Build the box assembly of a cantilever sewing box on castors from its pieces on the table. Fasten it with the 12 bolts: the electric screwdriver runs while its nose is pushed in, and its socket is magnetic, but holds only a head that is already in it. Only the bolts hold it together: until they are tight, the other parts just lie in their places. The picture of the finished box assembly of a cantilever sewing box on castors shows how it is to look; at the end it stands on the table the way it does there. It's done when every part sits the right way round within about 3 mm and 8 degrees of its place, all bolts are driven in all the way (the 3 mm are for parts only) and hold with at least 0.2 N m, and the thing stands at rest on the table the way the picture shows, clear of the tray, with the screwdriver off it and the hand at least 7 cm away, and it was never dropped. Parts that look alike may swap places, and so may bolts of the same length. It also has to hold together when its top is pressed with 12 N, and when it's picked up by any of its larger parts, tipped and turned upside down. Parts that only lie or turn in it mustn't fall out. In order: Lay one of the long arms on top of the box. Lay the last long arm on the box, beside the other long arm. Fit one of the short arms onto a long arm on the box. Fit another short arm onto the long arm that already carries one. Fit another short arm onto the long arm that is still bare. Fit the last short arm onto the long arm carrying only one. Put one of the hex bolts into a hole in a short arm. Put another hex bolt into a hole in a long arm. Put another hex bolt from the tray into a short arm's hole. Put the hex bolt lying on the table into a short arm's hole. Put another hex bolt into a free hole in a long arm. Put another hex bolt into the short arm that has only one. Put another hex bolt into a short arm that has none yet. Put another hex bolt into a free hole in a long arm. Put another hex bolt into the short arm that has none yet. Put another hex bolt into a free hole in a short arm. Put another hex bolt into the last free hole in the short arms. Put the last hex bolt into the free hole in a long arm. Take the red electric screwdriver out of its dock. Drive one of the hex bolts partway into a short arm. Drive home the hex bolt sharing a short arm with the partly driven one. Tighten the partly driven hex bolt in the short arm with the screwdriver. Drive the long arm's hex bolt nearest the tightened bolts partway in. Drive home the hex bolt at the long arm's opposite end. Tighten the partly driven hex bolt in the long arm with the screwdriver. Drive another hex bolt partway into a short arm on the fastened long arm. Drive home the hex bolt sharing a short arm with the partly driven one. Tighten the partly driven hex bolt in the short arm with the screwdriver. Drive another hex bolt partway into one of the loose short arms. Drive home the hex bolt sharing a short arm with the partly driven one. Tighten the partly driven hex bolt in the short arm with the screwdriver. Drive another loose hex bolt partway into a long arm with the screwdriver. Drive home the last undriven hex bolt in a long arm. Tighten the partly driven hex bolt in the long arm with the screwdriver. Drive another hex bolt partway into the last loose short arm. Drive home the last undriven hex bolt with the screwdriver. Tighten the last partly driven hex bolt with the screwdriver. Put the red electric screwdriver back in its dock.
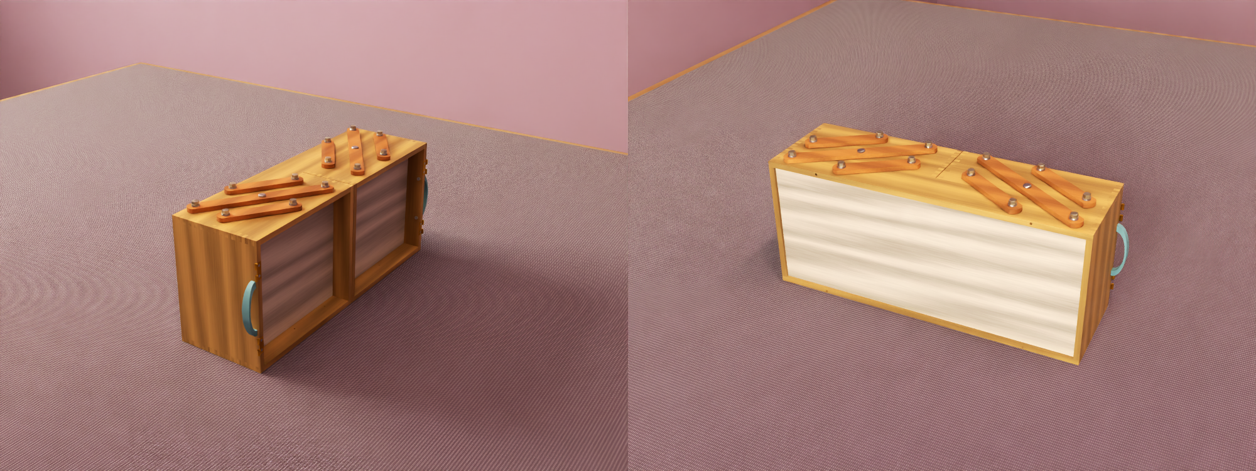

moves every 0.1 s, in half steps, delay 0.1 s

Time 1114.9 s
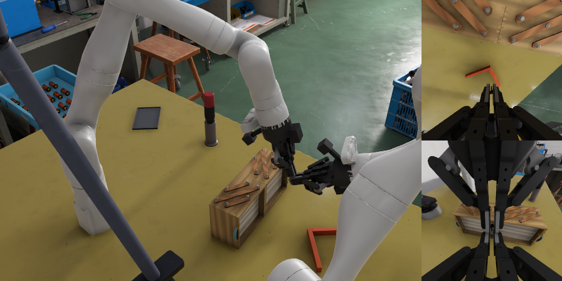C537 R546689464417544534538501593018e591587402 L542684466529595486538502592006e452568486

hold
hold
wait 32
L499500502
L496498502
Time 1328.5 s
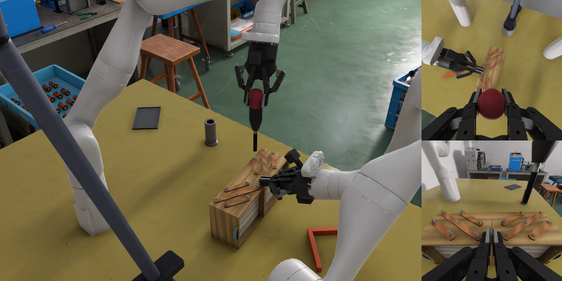C537 R528699475423536552556500583004e594595411 L523652500486587452405501530036e464579506

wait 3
L502500501
L500506503
L499512502
R500510497 L499514502
L500512500
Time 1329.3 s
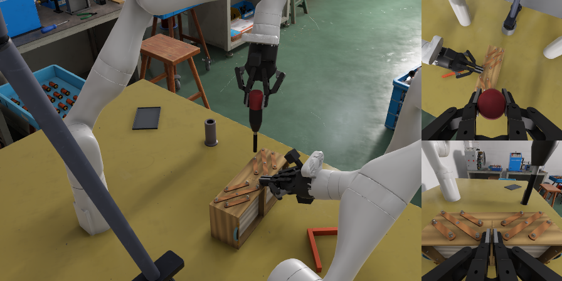C537 R528699475423536552556500583004e594595411 L523654500486587452405501530036e464580506

L500512500
L500512500
L500512503
L499512502
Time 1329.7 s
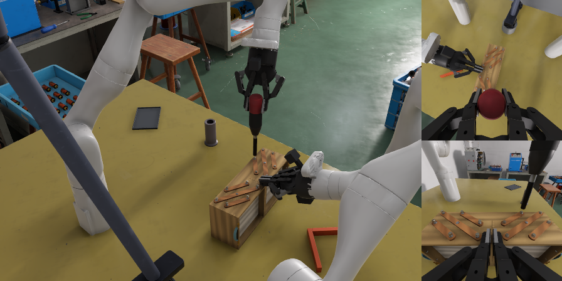C537 R528699475423536552556500583004e594595411 L523657500486587452405501530036e464580507

L499512502
L500510500
hold
hold
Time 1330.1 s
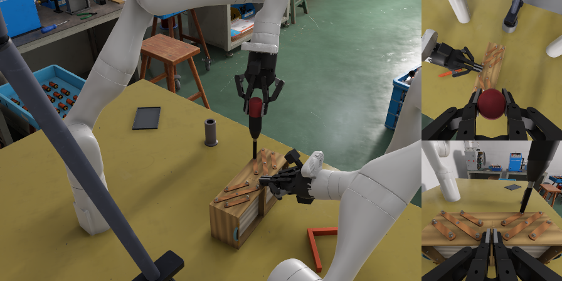C537 R528699475423536552556500583004e594595411 L523659501486587452405502530036e464580507

hold
hold
R501508498
R500510500
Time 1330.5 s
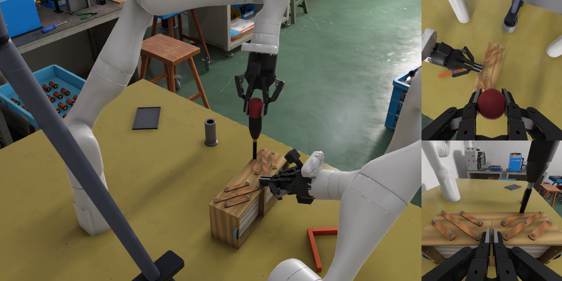C537 R528699475423536552556500583004e594595411 L523660501486587452405501530036e464580507

R500508497 L500500500
R500510497 L502502501
L500504500
hold
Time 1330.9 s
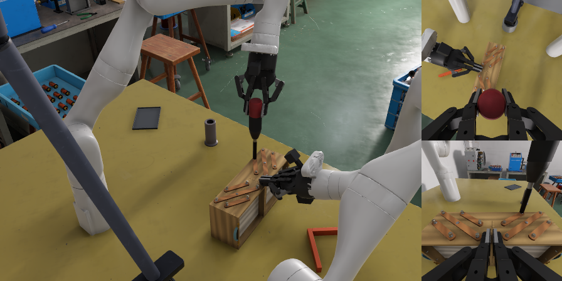C537 R528699475423536552556500583004e594595411 L523660501486587452405501530036e464580507

L500506500
L500508500
hold
L500508500
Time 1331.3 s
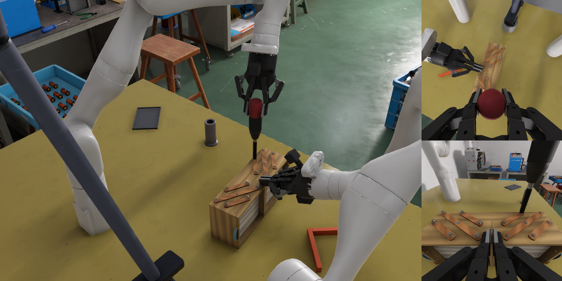C537 R528699475423536552556500583004e594595411 L523660501486587452405501530036e464580507

L500510500
hold
L499510502
R500508497 L499510502
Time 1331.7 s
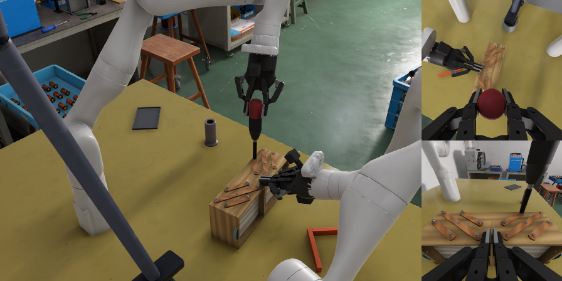C537 R528699475423536552556500583004e594595411 L523660501486587452405501530036e464580507

R500510497
hold
hold
hold
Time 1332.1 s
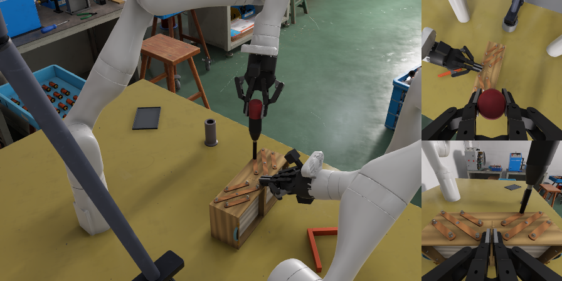C537 R528699475423536552556500583004e594595411 L523661501486587452405502531036e464580507

hold
hold
hold
hold
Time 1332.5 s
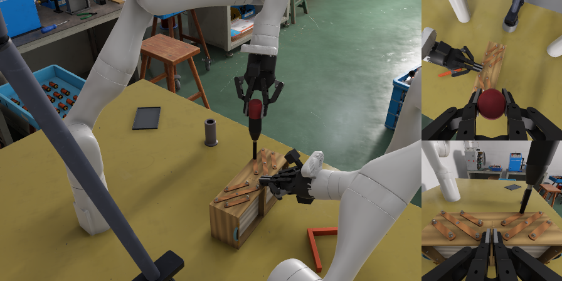C537 R528699475423536552556500583003e594595411 L523661501486587452405502530036e464580507

L500504500
L500496500
L500496500
hold
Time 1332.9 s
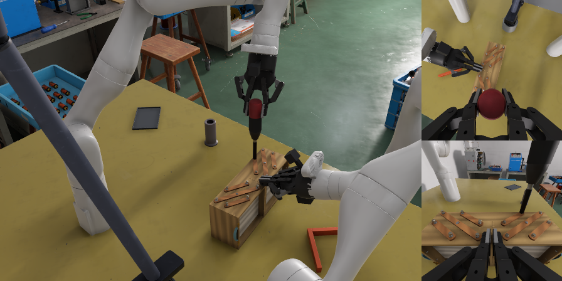C537 R528699475423536552556500583004e594595411 L523660501486587452405502530036e464580507

L500500500
R501508498
R500510497
hold
